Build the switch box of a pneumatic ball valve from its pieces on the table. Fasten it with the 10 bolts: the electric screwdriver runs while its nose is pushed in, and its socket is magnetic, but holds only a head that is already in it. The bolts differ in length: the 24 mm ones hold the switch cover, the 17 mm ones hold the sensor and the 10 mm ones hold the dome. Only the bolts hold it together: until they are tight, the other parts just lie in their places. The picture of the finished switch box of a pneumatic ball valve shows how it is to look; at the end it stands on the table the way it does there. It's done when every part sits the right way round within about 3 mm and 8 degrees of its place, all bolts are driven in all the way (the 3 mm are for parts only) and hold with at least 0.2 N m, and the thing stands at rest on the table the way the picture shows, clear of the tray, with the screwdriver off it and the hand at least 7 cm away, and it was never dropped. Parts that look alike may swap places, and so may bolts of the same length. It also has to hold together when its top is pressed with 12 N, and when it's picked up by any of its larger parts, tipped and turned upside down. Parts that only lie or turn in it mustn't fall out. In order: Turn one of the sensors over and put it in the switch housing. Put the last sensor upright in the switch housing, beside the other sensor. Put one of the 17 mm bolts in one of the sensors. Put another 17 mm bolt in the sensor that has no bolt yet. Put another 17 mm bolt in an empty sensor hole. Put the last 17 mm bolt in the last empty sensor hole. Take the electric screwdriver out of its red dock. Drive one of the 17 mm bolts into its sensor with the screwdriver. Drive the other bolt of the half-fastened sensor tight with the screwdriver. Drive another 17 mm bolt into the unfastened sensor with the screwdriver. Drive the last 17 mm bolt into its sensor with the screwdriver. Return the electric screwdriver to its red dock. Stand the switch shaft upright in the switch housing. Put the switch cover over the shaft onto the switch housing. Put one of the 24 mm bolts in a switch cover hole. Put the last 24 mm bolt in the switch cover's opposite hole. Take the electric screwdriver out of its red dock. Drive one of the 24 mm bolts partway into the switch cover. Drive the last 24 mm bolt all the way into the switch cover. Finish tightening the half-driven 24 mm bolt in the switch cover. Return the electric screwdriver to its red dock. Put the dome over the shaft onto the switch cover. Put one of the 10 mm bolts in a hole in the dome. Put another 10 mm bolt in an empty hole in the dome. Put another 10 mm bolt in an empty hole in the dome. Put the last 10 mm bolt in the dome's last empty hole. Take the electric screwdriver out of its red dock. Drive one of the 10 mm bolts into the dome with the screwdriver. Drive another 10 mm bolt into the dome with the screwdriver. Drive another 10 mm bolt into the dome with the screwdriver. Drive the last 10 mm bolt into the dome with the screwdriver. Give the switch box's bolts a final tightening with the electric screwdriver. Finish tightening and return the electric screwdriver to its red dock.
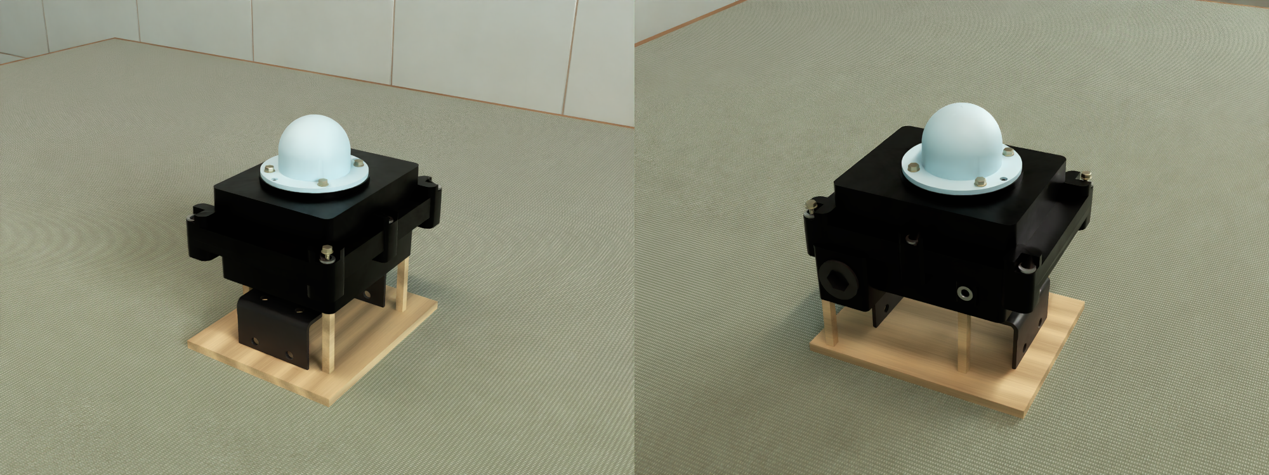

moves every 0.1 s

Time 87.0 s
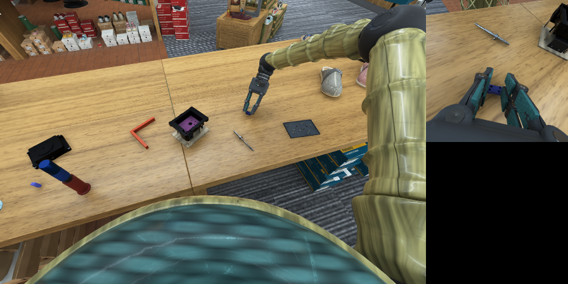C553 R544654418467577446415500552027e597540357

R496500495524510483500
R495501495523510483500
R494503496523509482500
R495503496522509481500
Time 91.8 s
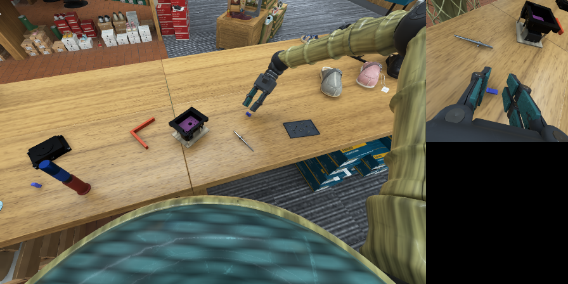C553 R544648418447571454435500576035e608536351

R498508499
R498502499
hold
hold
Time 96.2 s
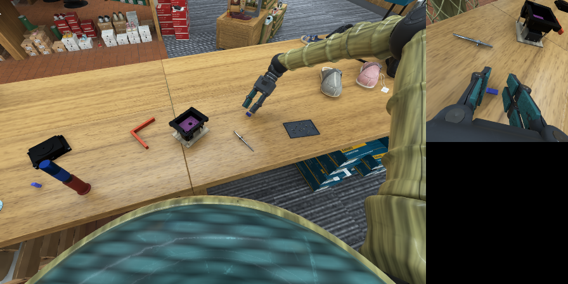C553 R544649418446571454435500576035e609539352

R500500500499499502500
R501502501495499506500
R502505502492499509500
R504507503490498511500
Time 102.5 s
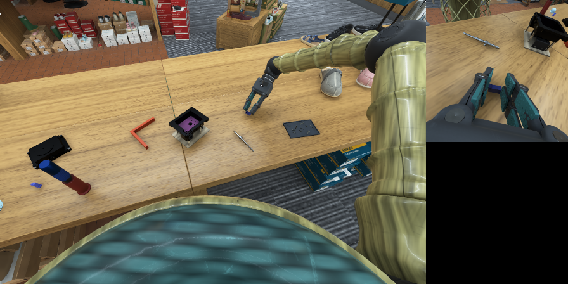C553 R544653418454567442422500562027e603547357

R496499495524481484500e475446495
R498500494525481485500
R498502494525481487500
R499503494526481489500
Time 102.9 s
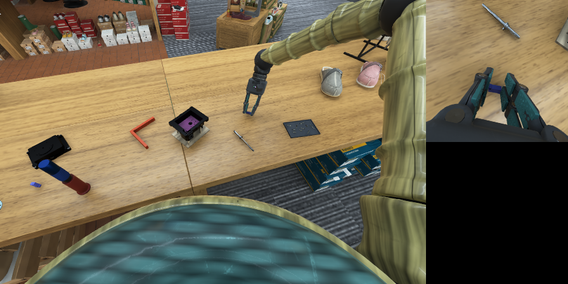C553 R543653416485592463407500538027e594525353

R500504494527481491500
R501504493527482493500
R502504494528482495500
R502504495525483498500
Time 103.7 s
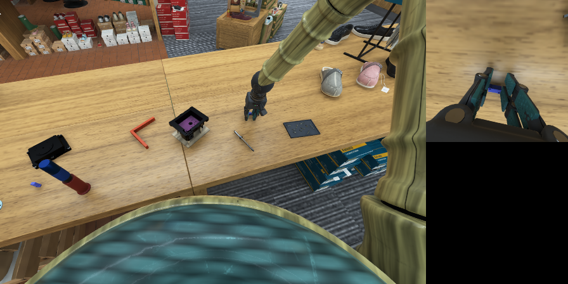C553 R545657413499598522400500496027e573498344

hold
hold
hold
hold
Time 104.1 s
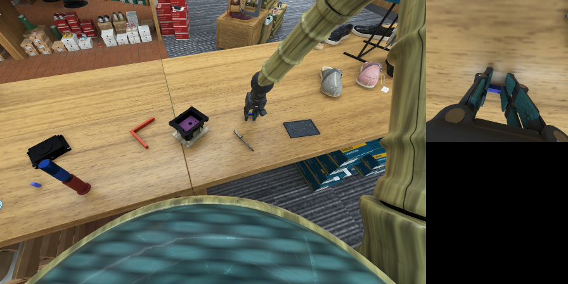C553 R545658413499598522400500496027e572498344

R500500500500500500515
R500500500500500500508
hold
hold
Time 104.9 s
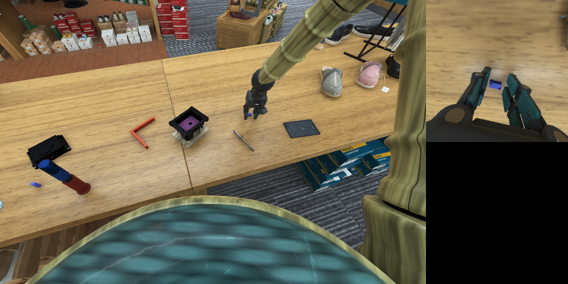C553 R545654413499597522400500496035e574496343

R500492500
hold
hold
hold
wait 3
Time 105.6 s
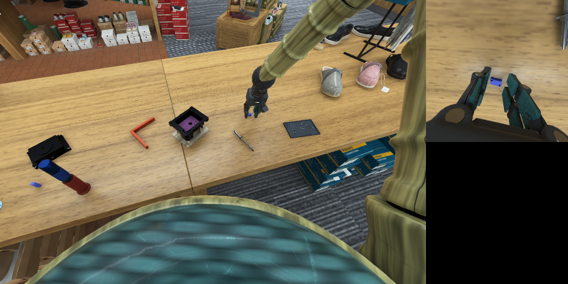C553 R545652413499598522400500496035e575495342

R500498499499500500500
R500494496494499499500
R501491493489497499500
R503493491486496499500
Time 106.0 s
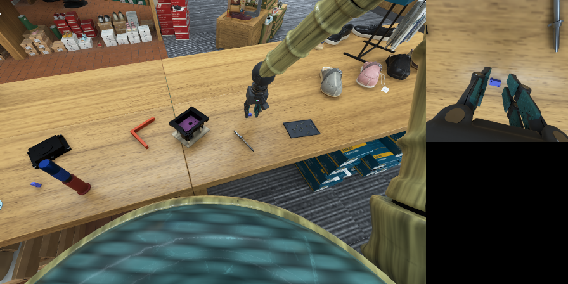C553 R545650411500599514400501494035e584497341

R503498491486497500500
R500505494490498500500
R499510497
R499508499
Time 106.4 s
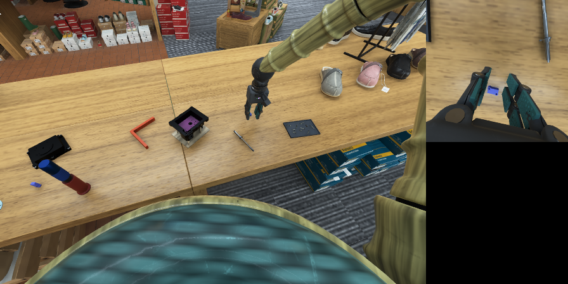C553 R546651408500600500400500490035e591503343

hold
hold
hold
hold
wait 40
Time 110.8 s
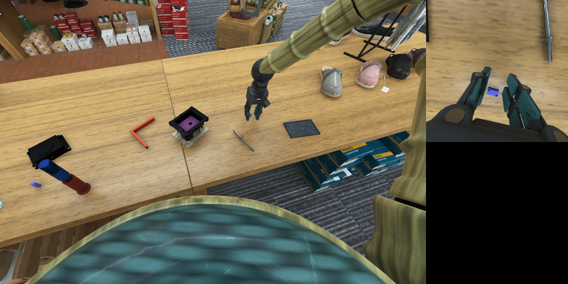C553 R546652408500600500400500490035e591504343

R499504504500499500500
R499509509
R499511509500499500500
R499511506500499500500
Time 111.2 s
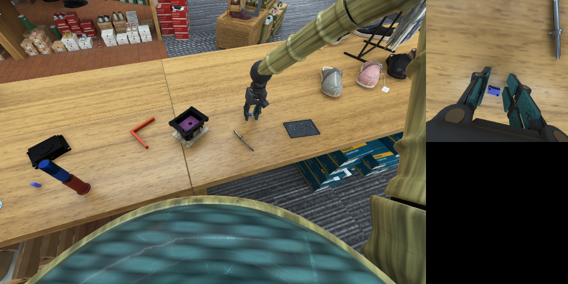C553 R545656411500600500401500489035e591507345

R499509502
R499507500
R500504500
hold
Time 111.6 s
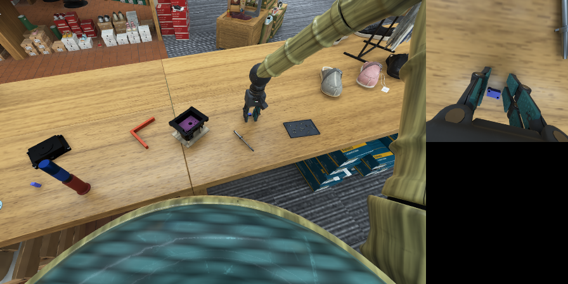C553 R545659412500600500401500488035e590510347

hold
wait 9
R500500500500500500481
hold
hold
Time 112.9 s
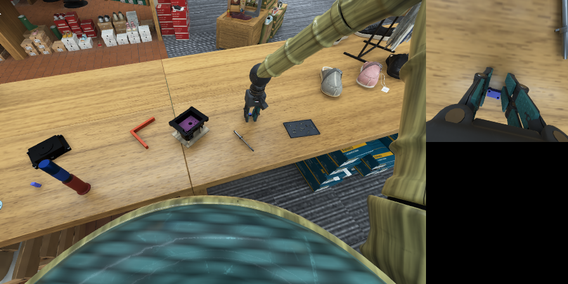C553 R545659412500600500401500488027e590510347

hold
hold
R499495500
R500490500
R500491500
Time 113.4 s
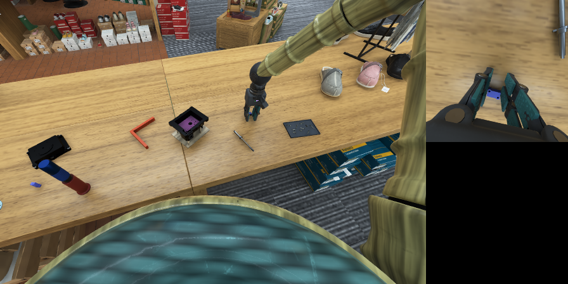C553 R545657412500600500401500489027e590508346

hold
hold
hold
hold
hold
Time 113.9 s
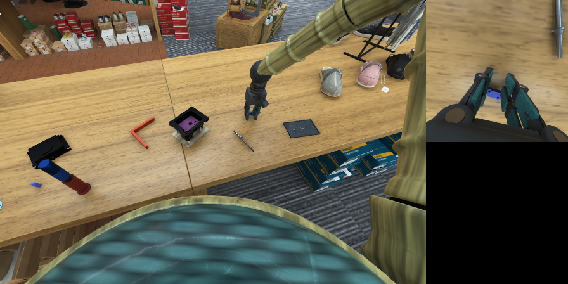C553 R545656412500600500401500489027e591508346

hold
hold
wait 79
Re511506500
Re525514500
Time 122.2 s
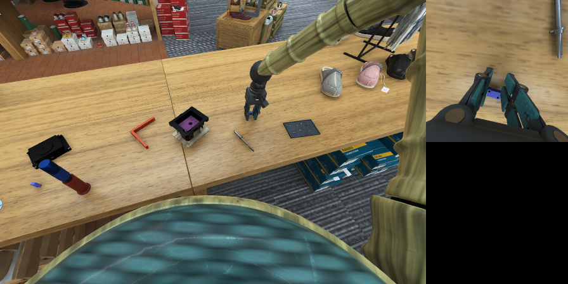C553 R545656412500600500401500488027e593509346

Re531520499
Re533523498
Re532525498
Re531527498
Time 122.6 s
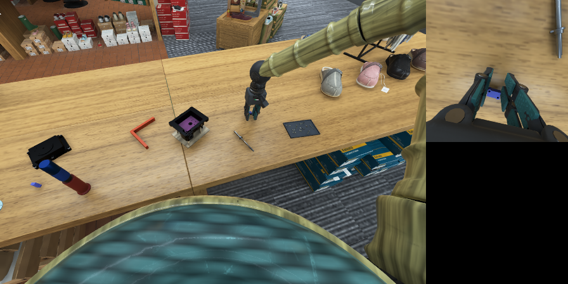C553 R545656412500600500401500489027e606519345

Re530529497
Re529531497
Re528532497
Re526533497
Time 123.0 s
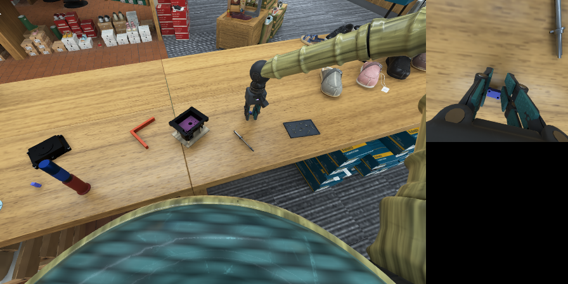C553 R545656412500600500401500488027e619531344

Re524534497
Re522535496
Re517530496
hold
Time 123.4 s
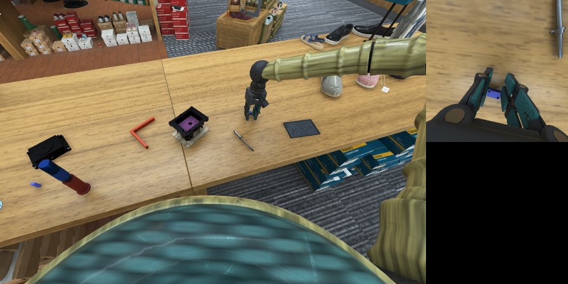C553 R545656412500600500401500489027e628545342

hold
hold
hold
hold
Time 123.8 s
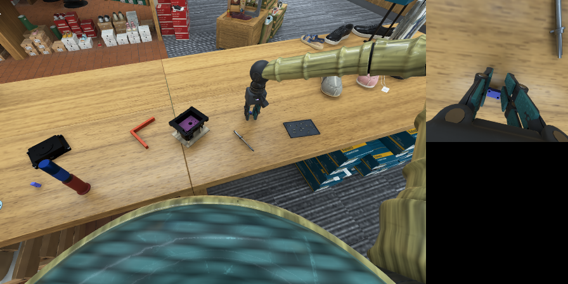C553 R545656412500600500401500488027e628546342

hold
hold
hold
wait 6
R497493499500504500500e501499500
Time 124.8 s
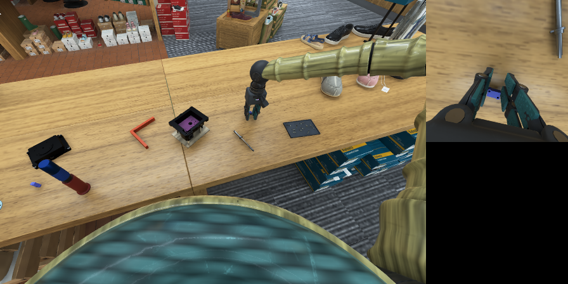C553 R545656412500600500401500488027e628546342

R494484497500511500500
R489473496500519500500
R484464496500526500500e492478498
R481459497499530499500
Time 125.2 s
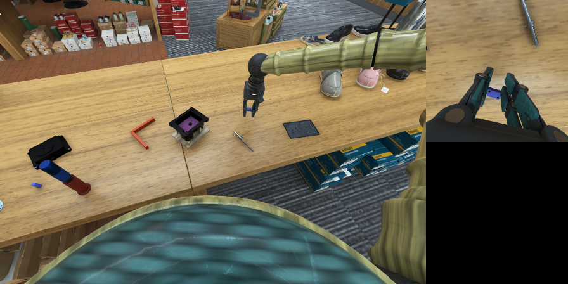C553 R541646411500600501401500515027e627540341

R480461496499531500500e489475499
R477464495500531500500
R474470493500531500500e484478502
R469476492500531500500
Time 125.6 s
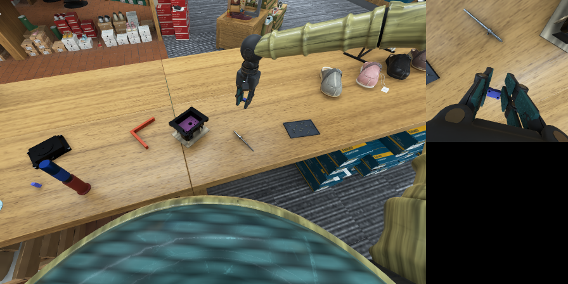C553 R531630408500600500419500558027e621529341

R466483492500531500500
R462489491499531500500e472483509
R459494490499531500500
R458497489500532500500e466486511
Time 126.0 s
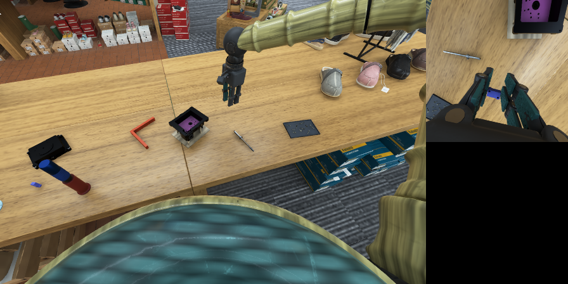C553 R515625404500600500454500589027e609520345

R457498488500532500500
R457499488500531500500
R458500489500531500500e463487507
R459501489501531501500
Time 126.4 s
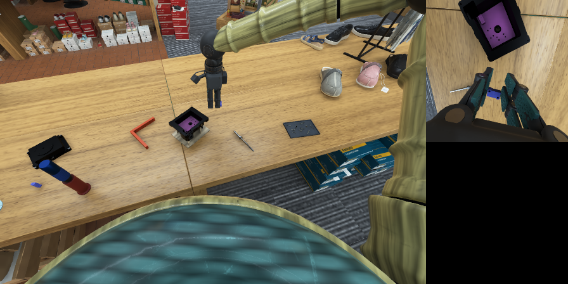C553 R497625399501600500500500600027e592514349

R461501489500531501500
R462501488500531500500e462487504
R462504487500532500500
R466510488500529500500
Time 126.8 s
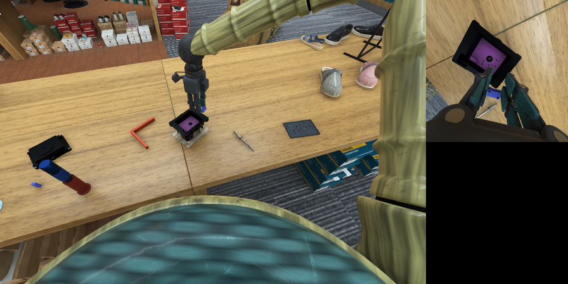C553 R480626394501600500546500589027e575509351

R473517490500525500500e466497503
R482520493500517501500
R492520496500508501500
R498513499
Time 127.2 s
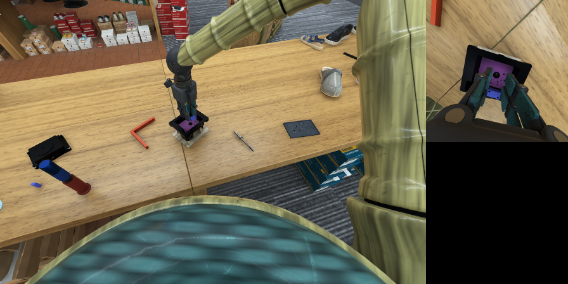C553 R472634391500600500567500574027e563509352

R500505500
R500500500501500500500
hold
hold
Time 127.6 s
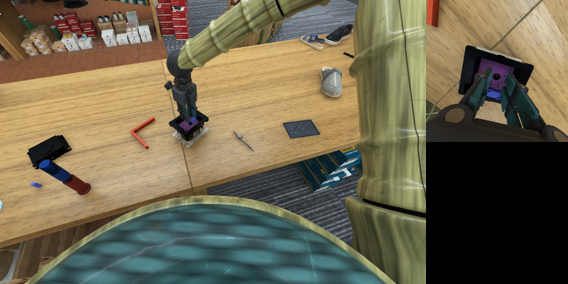C553 R472635391500600501568500574027e563509352

hold
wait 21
R500503500
R500510500e500508504
R500515501
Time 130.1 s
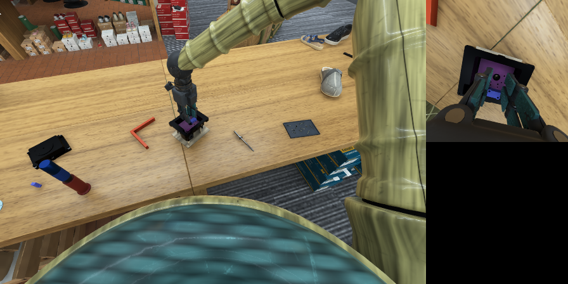C553 R472637391500600500568500574027e563510353

R499516501
R499511500
R499505499
hold
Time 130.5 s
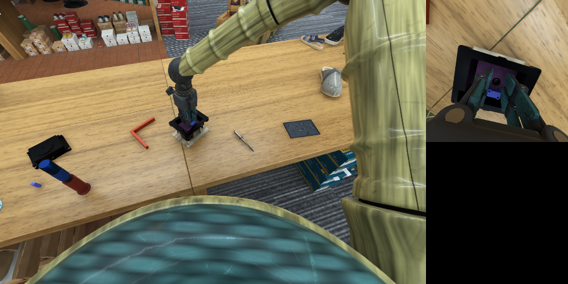C553 R471642391500600500568500574027e561513354

R500500500
hold
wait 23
R500502500
R500505499
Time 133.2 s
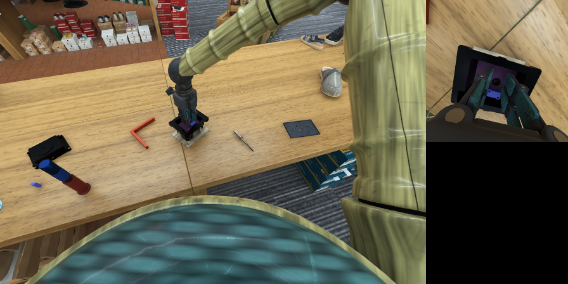C553 R471642391500600500568500574027e561513355

R501506499
R501504500
R500502500
hold
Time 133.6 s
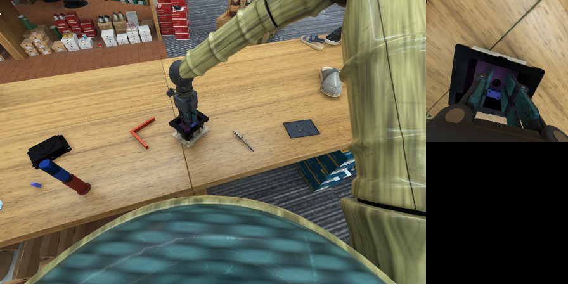C553 R472644391500600500568500574027e560514355

hold
hold
R500500500500500500514
R500500500500500500505
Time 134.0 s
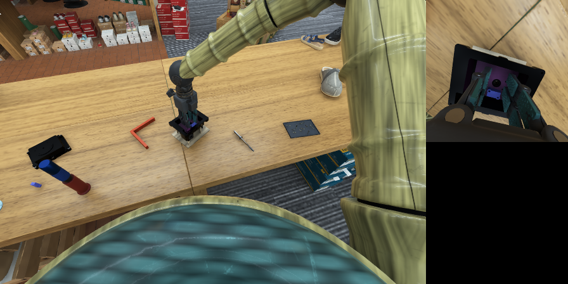C553 R472644391500600500568500574034e560514355

hold
R500493499
R500484499
R499480499e506492496
